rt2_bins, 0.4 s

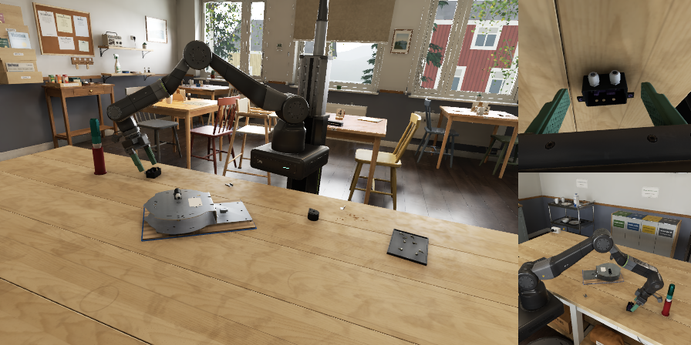R 492 -406 805, -16 40 -90, -93 -36 0, 83. Base. Camera 1258 608 1227, -80 -50 -34, -55 84 5

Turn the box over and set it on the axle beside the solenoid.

0 128 129 123 128 128 128 62 128 128 128
